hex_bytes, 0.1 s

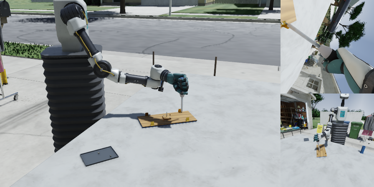R 216 492 1316, 12 22 -97, 99 -2 12, 0, tips 35 64 102, 20 38 67, 5 35 68, -9 32 63, -23 34 57. Base. Camera 692, 0 35 94, 100 1 0

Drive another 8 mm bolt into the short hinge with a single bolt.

7F48B27F57587767BCFFF800800800800800800800800800800800800800800800800800800
